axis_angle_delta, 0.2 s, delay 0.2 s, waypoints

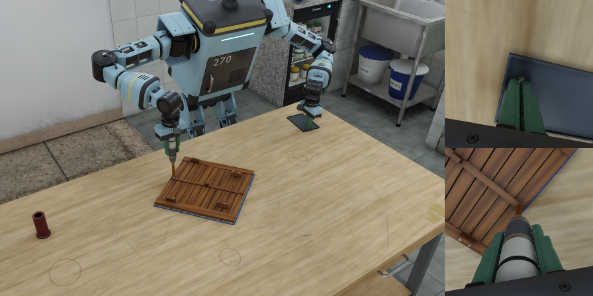R 373 -459 155, 2 0 -100, 2 -100 0, 31. L 361 286 15, 0 0 -100, -99 11 0, 2. Base. Camera 1628 -1096 1143, -67 47 -57, 56 83 3

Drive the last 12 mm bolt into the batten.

right position: 0.0 0.1 1.2; rotation: 0.71 -0.64 -0.28 0.2; gripper: 0.1
left position: 0.1 -0.2 1.4; gripper: 0.0
base: 0.0 0.0 0.0
